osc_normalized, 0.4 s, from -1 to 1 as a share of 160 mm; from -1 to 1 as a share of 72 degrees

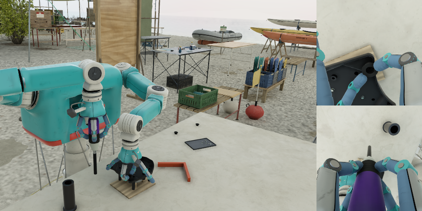R 399 -208 288, 2 0 -100, -80 60 -1, 28, tips 0 -22 120, 20 0 119, 0 19 119, -21 0 120. L 446 -86 95, 0 -1 -100, 26 -97 1, 19, tips 0 18 111, 94 0 111, 0 -15 112, -93 0 110. Base. Camera 1049 -732 675, -57 76 -32, 79 61 5

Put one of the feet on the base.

[0.000, 0.000, -0.003, 0.000, 0.000, 0.000, 0.80, 0.000, 0.000, 0.000, 0.000, 0.000, 0.000, 0.000, 0.000, 0.000, 0.000, 0.000, 0.000, 0.000, 0.000, -0.003, 0.000, 0.000, 0.000, 0.94, 0.000, -0.015, -0.008, -0.031, 0.000, 0.026, 0.000, 0.012, -0.016, 0.028, 0.000, 0.023, 0.000, 0.000, 0.000]
